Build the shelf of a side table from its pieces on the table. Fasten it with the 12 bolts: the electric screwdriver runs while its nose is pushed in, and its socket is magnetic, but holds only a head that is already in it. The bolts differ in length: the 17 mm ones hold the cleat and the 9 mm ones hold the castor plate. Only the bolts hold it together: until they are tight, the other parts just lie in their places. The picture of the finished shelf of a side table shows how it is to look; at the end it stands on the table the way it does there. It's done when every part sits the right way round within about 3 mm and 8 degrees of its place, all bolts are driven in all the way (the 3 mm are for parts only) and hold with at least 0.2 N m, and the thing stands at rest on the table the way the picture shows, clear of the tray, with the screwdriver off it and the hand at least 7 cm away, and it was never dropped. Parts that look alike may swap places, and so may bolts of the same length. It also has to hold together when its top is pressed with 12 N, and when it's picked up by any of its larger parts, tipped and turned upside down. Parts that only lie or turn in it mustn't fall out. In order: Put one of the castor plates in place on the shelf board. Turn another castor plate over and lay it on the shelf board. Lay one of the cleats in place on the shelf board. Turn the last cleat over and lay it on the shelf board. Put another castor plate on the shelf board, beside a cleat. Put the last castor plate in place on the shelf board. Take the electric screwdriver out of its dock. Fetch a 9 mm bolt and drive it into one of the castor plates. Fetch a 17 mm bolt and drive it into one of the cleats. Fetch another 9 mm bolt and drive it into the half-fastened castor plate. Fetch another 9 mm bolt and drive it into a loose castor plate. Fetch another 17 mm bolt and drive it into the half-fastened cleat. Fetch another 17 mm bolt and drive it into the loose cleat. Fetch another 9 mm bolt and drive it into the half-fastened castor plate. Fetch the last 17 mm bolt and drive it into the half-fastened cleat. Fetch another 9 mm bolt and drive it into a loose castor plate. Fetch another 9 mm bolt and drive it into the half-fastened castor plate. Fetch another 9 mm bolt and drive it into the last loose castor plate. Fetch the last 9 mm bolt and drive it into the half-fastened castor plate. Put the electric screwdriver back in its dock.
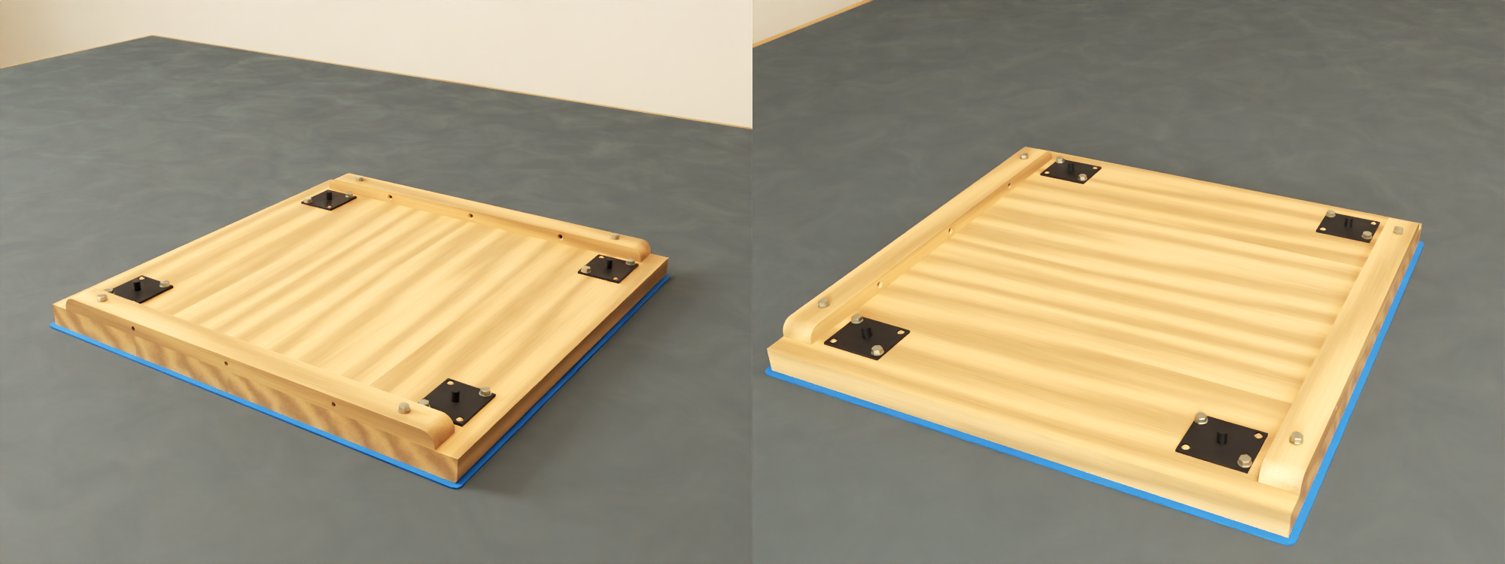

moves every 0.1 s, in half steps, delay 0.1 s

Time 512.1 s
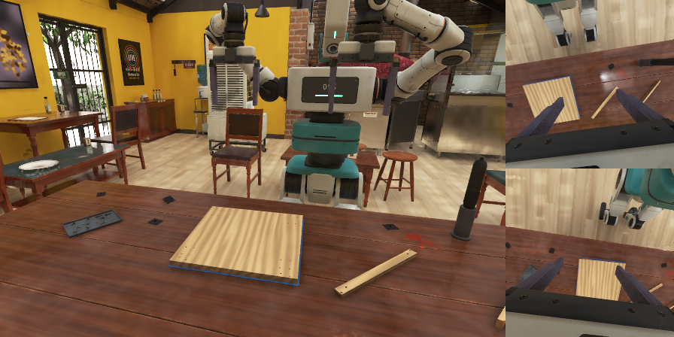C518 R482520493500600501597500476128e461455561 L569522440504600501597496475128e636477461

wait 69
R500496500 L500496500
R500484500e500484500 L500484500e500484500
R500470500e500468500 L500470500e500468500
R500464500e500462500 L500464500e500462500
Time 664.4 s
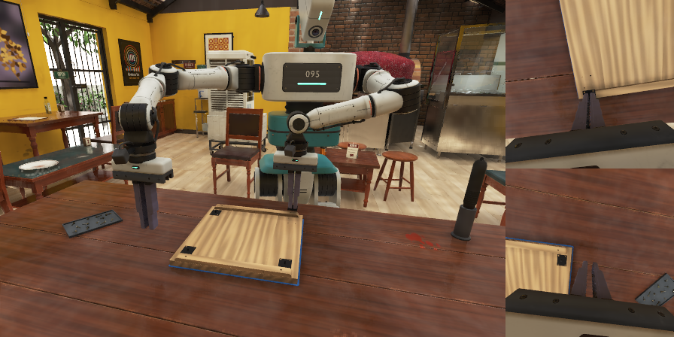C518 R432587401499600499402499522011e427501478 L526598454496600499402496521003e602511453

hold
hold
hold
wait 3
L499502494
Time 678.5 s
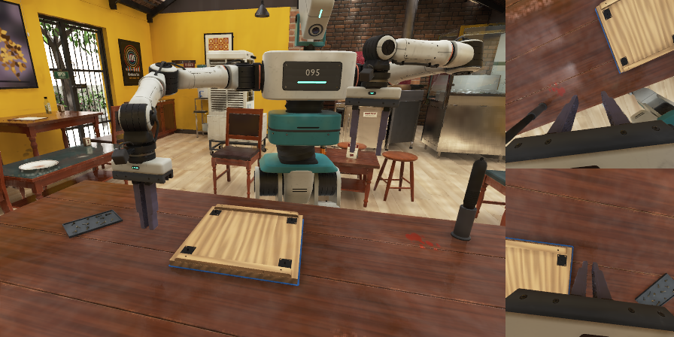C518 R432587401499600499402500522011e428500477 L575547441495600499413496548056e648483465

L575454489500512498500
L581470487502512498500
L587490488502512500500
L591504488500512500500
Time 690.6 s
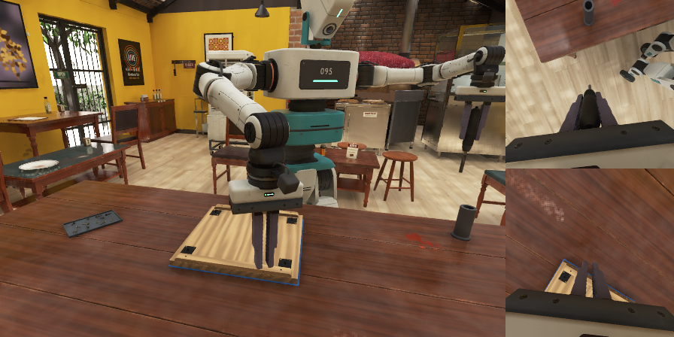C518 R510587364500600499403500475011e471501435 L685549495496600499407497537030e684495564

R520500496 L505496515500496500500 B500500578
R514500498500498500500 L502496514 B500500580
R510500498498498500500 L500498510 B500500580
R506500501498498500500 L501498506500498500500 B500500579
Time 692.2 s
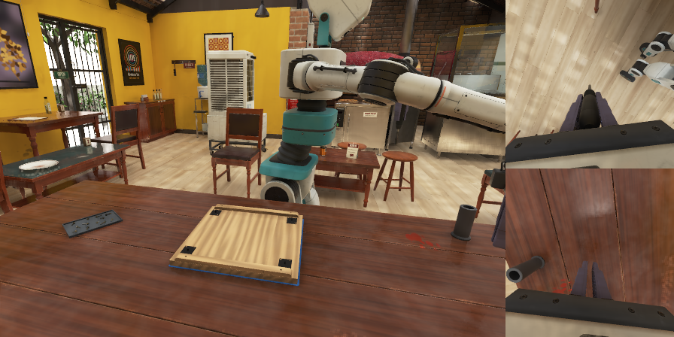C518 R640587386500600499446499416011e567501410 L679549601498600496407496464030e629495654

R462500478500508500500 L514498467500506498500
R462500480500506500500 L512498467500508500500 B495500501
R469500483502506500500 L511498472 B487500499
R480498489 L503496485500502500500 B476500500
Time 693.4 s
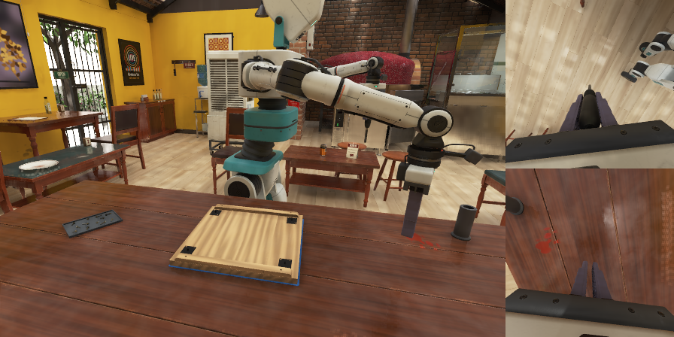C518 R590587398500600500442500418011e522500422 L640549611498600496405497468030e595495665

B436500500
B440500500
B444500500
B450500500
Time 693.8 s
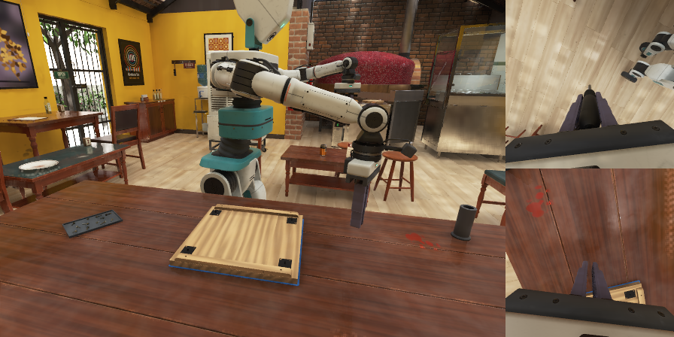C518 R564587408500600500442500418011e495500432 L613549621498600496405497468030e568495675

B458500500
B466500500
B475500500
B485500500
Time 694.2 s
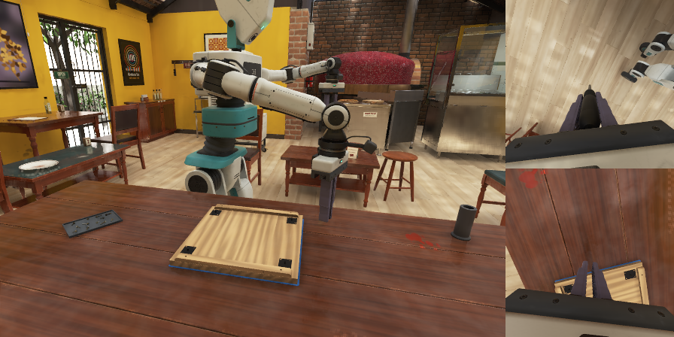C518 R547587415500600500442500418011e477500439 L597549628498600496405497468030e550495683

B495500499
R497502496500502500500 L505500495 B500500495
R488502492 L506500487500502502500 B501500488
R476500488500504500500 L506498479500504500500 B500500481
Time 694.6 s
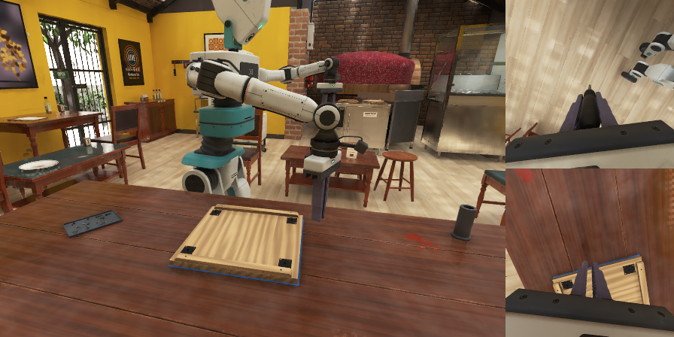C518 R543587414500600499441500419011e472500440 L596549626498600496405497470030e547495683

R467500484500506500500 L507496472502506500500 B499500473
R465500484500506500500 L508496468500506500500 B499500465
R463502484500506500500 L508498466500506500500e518492478 B499500458
R461500487500506500500 L506498468500508498500 B500500452
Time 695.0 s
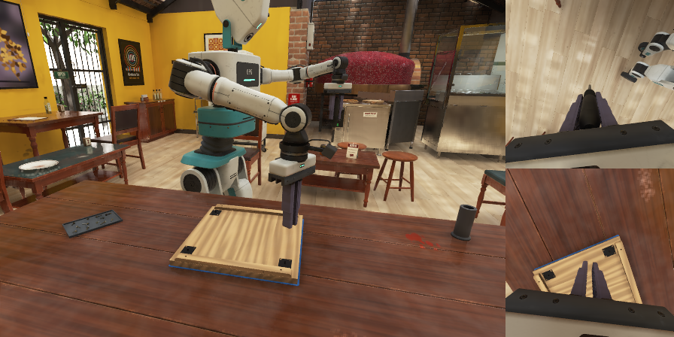C518 R520587405500600499431499428011e455499439 L601549607497600497402496483030e559495671

R464500490500506500500 L505498471500506498500 B500500447
R466502492500506500500 L503498473500506500500 B500500441
R468500494500506500500 L503496473500506500500 B500500435
R469500495502506500500 L501496473500504498500 B500500431
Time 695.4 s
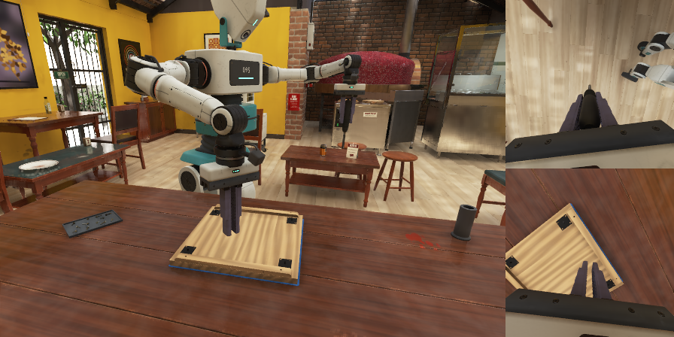C518 R481587395500600499416499445011e426498442 L605549576496600498400496505030e576494648

R473500499502504500500 L498498476500504498500 B500500428
R476500500500504500500 L496498480 B500500424
R480500502 L497498484500504500500 B500500422
R482500503500502500500 L496496487 B500500420
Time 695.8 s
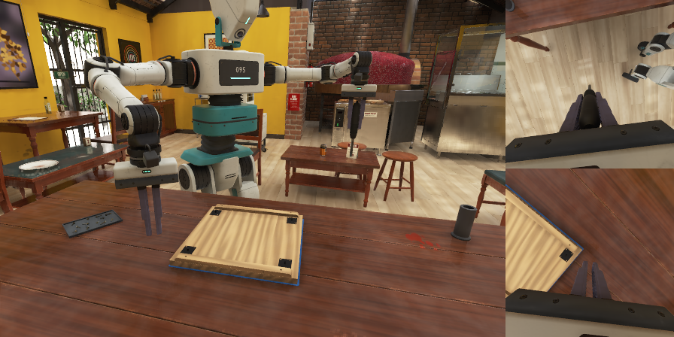C518 R433587396500600499405500469011e393498455 L600549538496600499405497531030e590494615

R489500504500502500500 L496496491 B500500419
R492498503 L497498494 B500500419
R496498501 B500500420
R500500500 L500498502 B500500421
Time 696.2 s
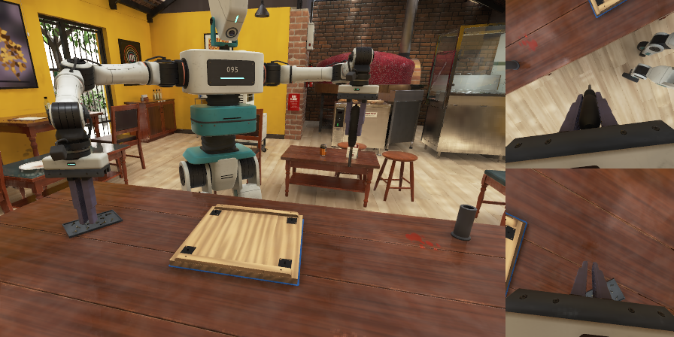C518 R387587410500600499400500495011e362497477 L585549502496600500416497554030e596494579

R504500497 L503498504 B500500423
R508500497 L503498506 B500500426
R511500494500498500500 L506498509498498500500 B500500430
R514500489500496500500 L510496510 B500500434
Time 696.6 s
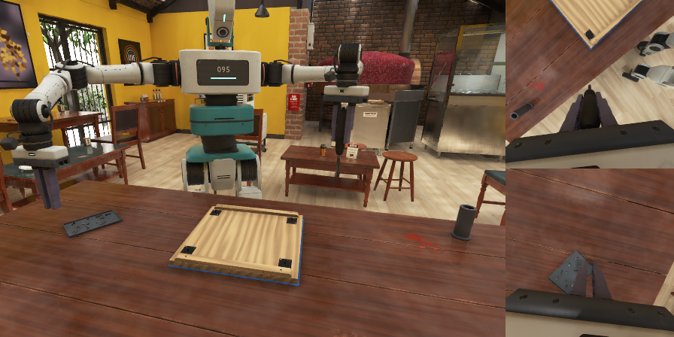C518 R351587430500600499402500518011e342497502 L565549476496600501431497572030e593494547

R516500487 L512496512500498500500 B500500438
R518500487500496500500 L513498514500496500500 B500500443
R519500482500496500500 L517498515500494500500 B500500449
R520500478500496500500 L521498516500494500500 B500500456
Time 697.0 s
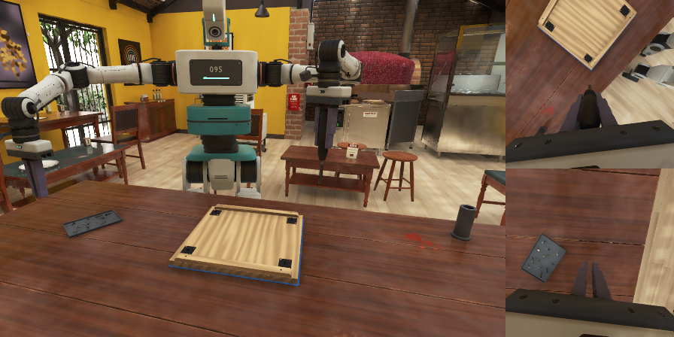C518 R329587450500600499406500533011e332498524 L547549460496600501444497583030e587494525

R524500475500494502500 L523498516500496500500 B500500463
R526500473500494502500 L526498518500494500500 B500500470
R524498473500494500500 L526498520500494500500 B500500477
R525500471500494500500 L526498520500494500500 B500500485
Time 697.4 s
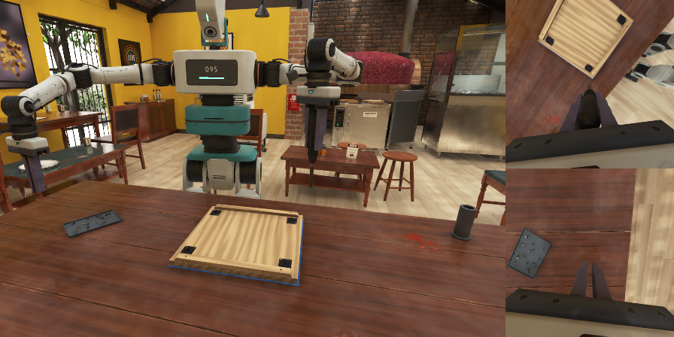C518 R322587458499600499408499540011e329498534 L540549455496600501449497586030e583494514

R527500469500494500500 L528498519500494502500 B500500493
R527500469500492500500 L528498519500494502500 B505500498
R522498476500494500500 L523498516500494500500 B518500500
R513500481 L514500508 B533500500
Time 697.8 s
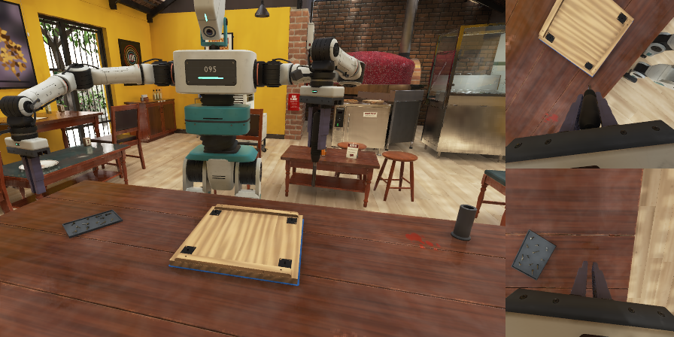C518 R325587453499600499407500537011e331499530 L543549456496600501447497585030e585494516

R506504487502498500500 L506502499502498500500 B544500500
R503504493 B546500500
B540500500
B527500500
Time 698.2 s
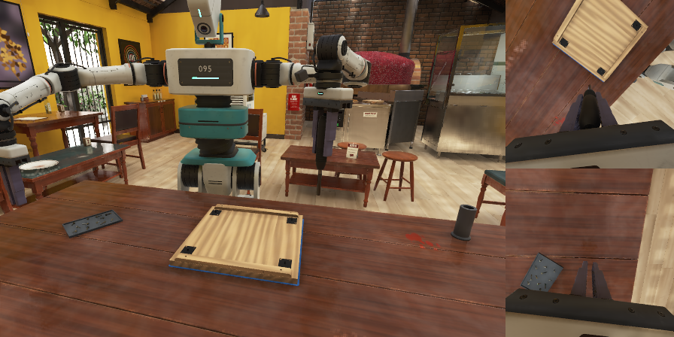C518 R324587432500600500407500535011e331499510 L543549437496600501446496584030e584494501

hold
hold
hold
hold
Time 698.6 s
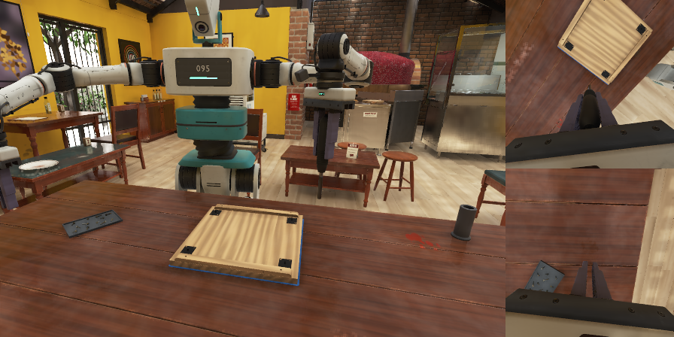C518 R324587428500600500407500535011e330499503 L542549434496600501446497584030e583494494

L500500498
hold
hold
hold
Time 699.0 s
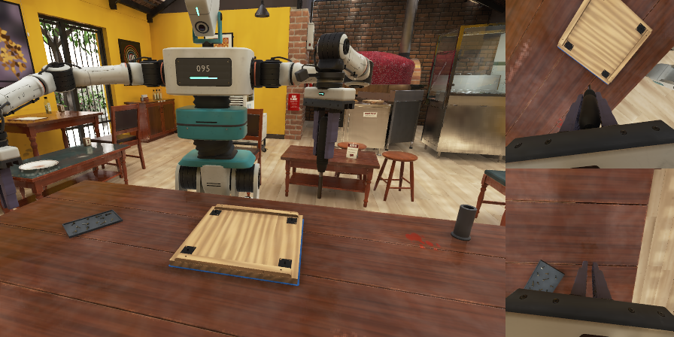C518 R324587428500600500407500535011e330499504 L542549434496600501446497584030e584494495

hold
hold
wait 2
R502500502500498500497
R508502509500490500500
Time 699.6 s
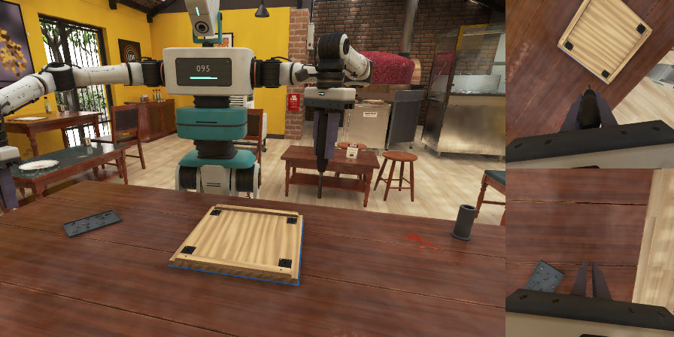C518 R324587428500600500406500535011e330499504 L542549434496600501446497584030e584494495

R515504518500478500505
R525506528500464500500
R537510538500452500500
R547512546500442500500
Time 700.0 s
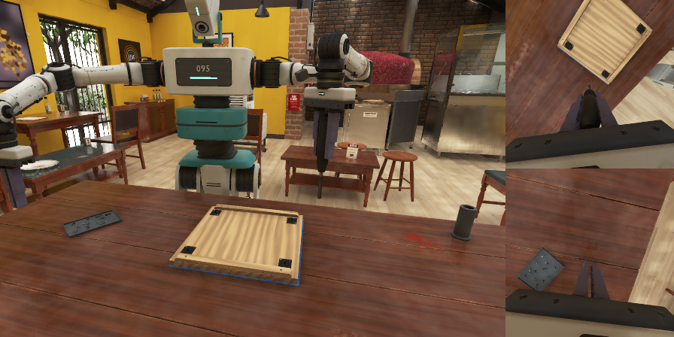C518 R329588433499600500401499514006e328499507 L542549434496600501446497584030e584494495

R554512549502436498500
R553512547502434498500
R551514548500434500500
R552514550500434500500
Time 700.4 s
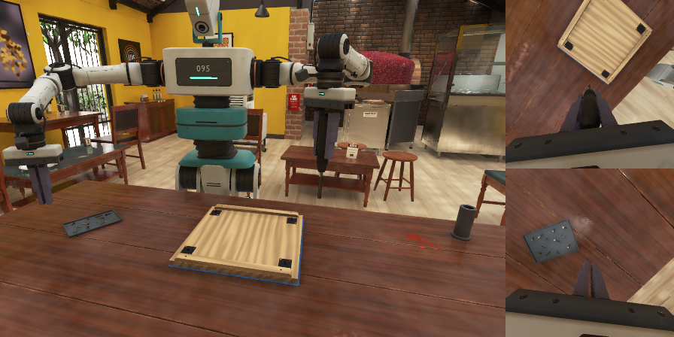C518 R343591444499600499406499465006e324499515 L542549434496600501446497584030e584494494

R552512550502438498500
R546512542502444498500
R537510534502456500500e497496509
R527506526502470500500 Le500500500
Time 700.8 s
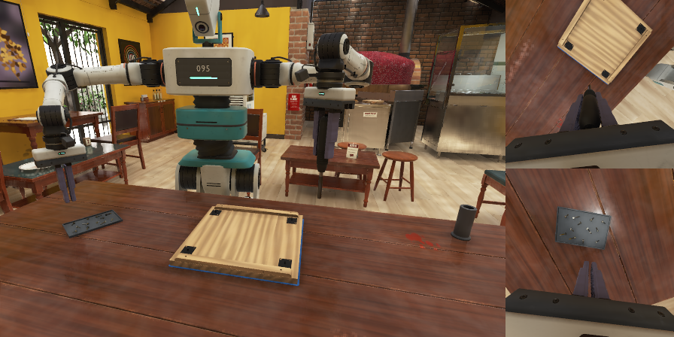C518 R355594455500600499431499427006e322500521 L542549434496600501446497584030e584494494

R517504515500482498500e498498502
R507502507500492500500
R502498500500498500500
hold
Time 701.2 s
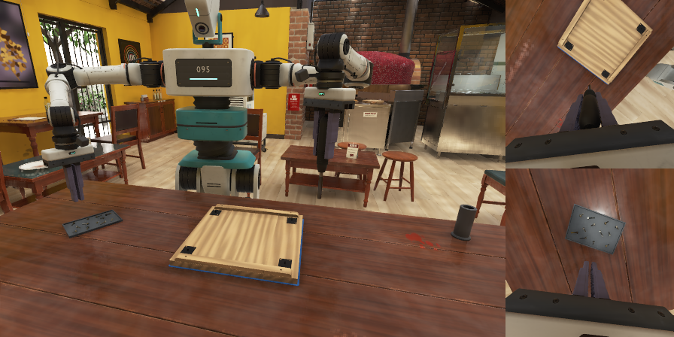C518 R358594458500600499441499419006e322499521 L542549434496600501446497584030e584495494

hold
hold
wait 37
R500500500500504500500 L494498501
R502498498500512500500 L484496501
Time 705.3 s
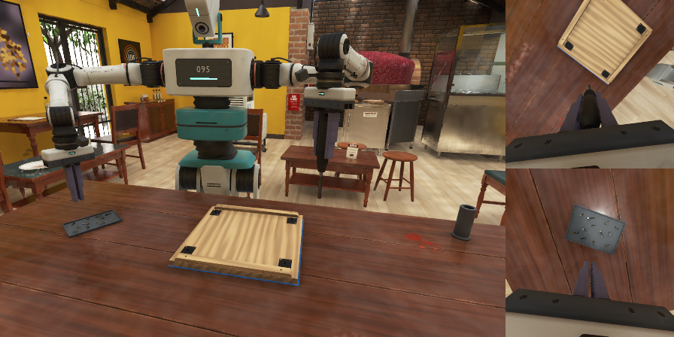C518 R358594458500600500441500420006e322499521 L542549434496600501446497584030e584495494

R505498493500524498500 L470494501
R508500490500540498500 L452490503
R510502486500554498500 L434488504
R511502482500564498500 L417488503e472490456
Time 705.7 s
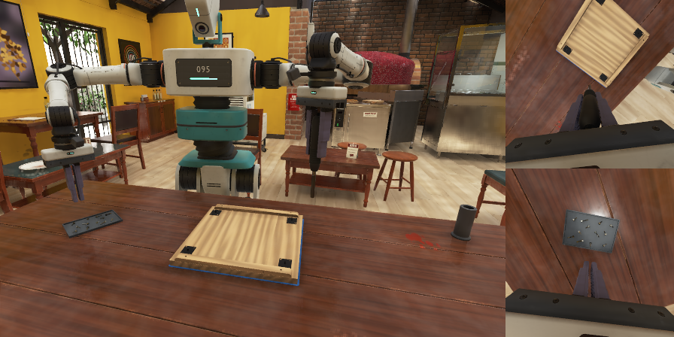C518 R359594456501600499426500432006e322499520 L535548434496600501446497584030e582495491

R513502479500568498500 L407486503
R513502479502570498500 L401486504
R511502482502572498500 L401484504
R510500478500572498500 L401484502
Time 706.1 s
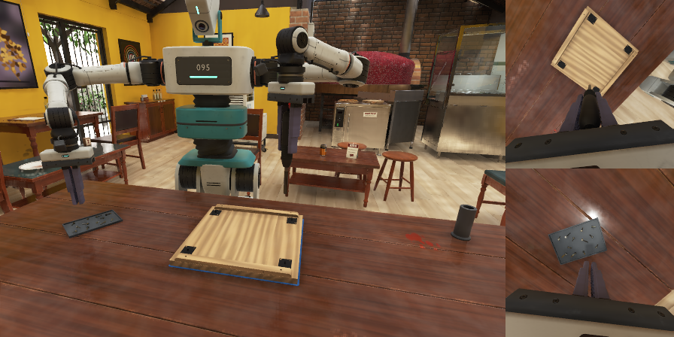C518 R360595451502600499403502478006e324499516 L515546435496600501445497584030e574493480

R513502479500572498500 L403486503e440488448
R513502479501572496500 L407488503
R513500479501572496500e507500482 L409488502
R513500479502572498500 L409490502e434490459
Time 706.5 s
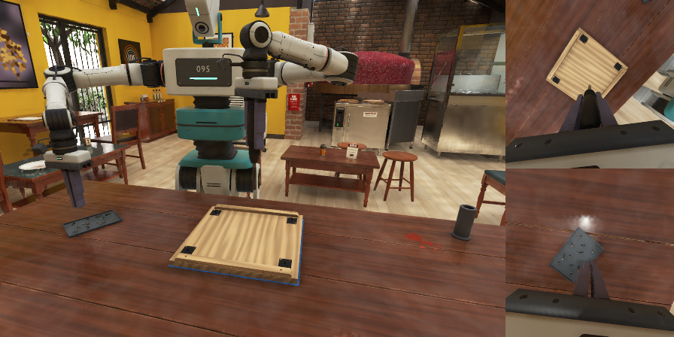C518 R360595446503600499406504533006e325502513 L494543435496600501446497584030e560491468

R513500479504572497500e509502482 L415494503
R513502481504572497500 L427500503e444492473
R513502483504570497500e508512488 L445508502
R512498477502570498500 L464510500
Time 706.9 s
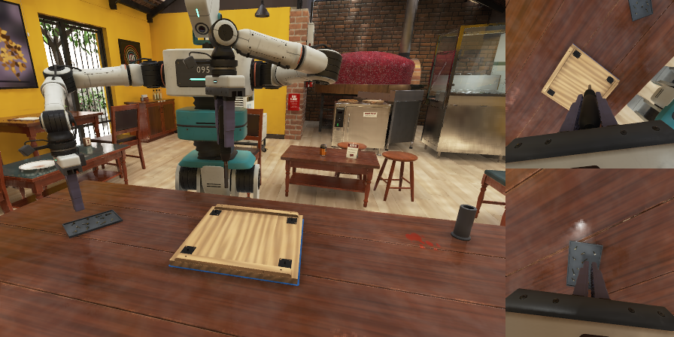C518 R361596443505600499438504578006e328501508 L475542436496600502446497584030e545490460

R511504482504572497500 L482518501
R513500479503572495500 L494514501
R513506483503568495500 L500510502
R509512484504558497500
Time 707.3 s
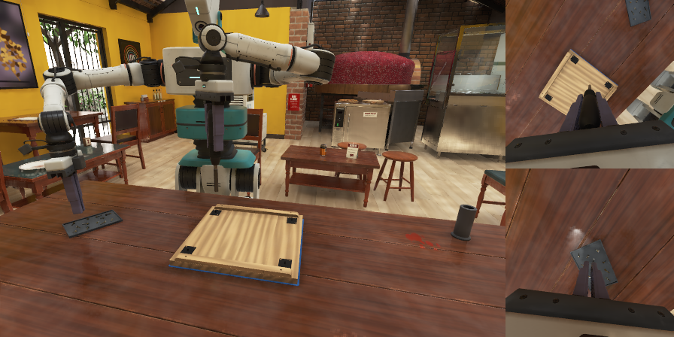C518 R363596440506600498488503599006e330503505 L470546436496600501446497584030e542491458

R506516487504546497500
R507520493502532498500 L500498500
R506522497500518500500e506502491
R502518498
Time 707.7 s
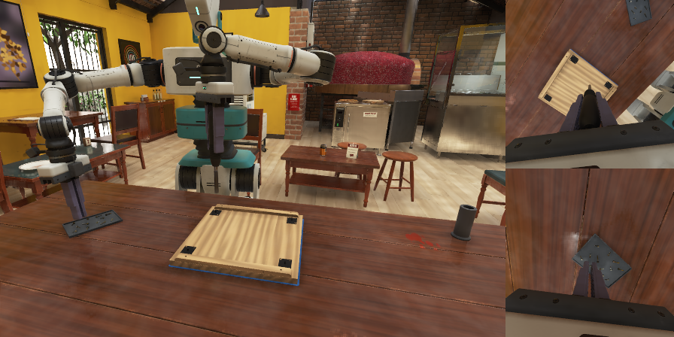C518 R364600438508600498524500597006e331506503 L470546436496600501446497584030e542491458

R500512498
hold
hold
R500500500500500500500
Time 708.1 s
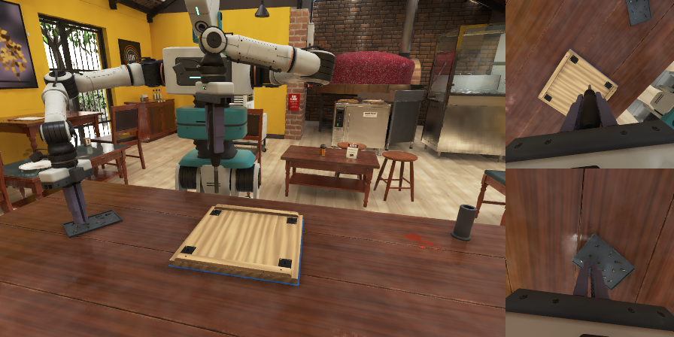C518 R365602438507600498527500596006e332506502 L470546436496600501446497584030e542491458

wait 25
R498502500
R496506501500498500500
R494510501
R494514501500498500500
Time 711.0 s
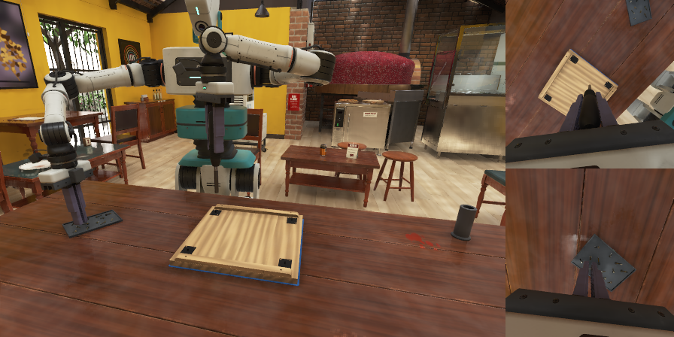C518 R364603438507600498526500597006e332506502 L470546436495600501446497584030e542491458

R496516501500496500500
R498514500500498500500
R500512502
R500510502
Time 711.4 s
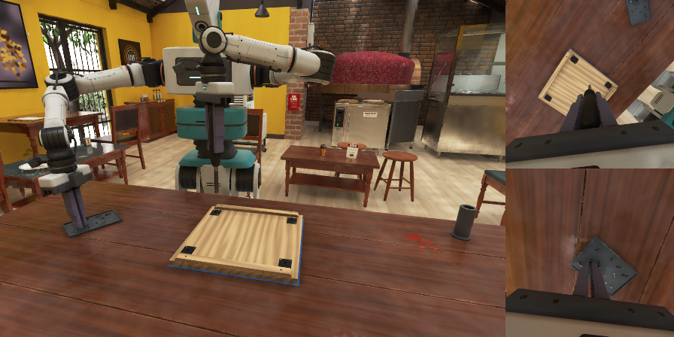C518 R363607438508600498525500597006e333508501 L470546436495600501446497584030e542491458

R500506500
R500504500
R500502500500500500494
hold
hold
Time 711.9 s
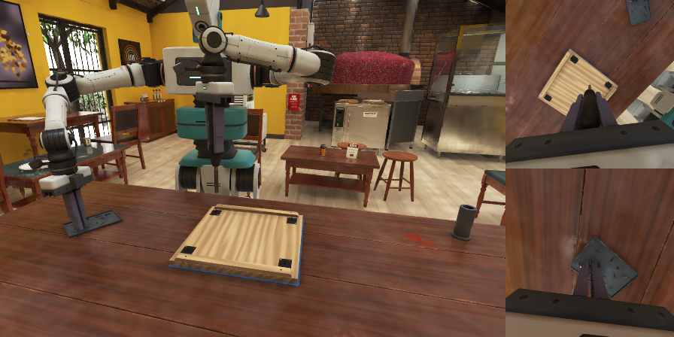C518 R363608438507600498525500597006e333508501 L470546436495600501446497584030e542491458

hold
hold
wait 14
R500498500 L496502499
R500492498 L489510498
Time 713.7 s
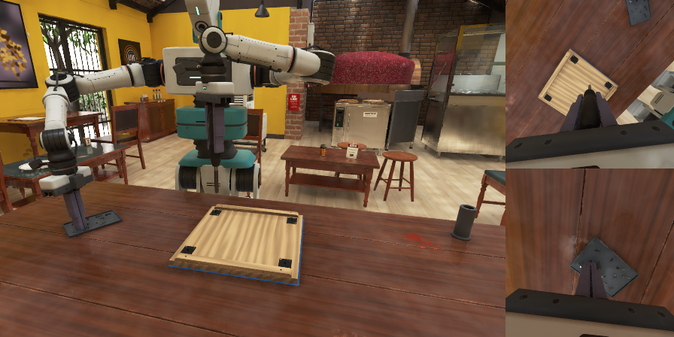C518 R363608438507600498525500597001e333508501 L470546436495600501446497584030e542491458

R504482497500496498500 L483516497
R508474501499490496500 L479518496
R518472501499478494500 L479520498
R534476498496466489500 L482518499
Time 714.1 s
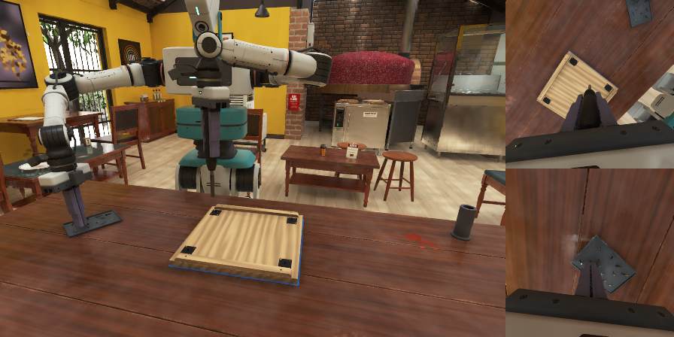C518 R364604438509600498521500598001e332507502 L466550435496600501446496584030e539493457

R548482495493454485500 L488510500
R557490498493442481500
R562496497490436479500
R562498497486436478500
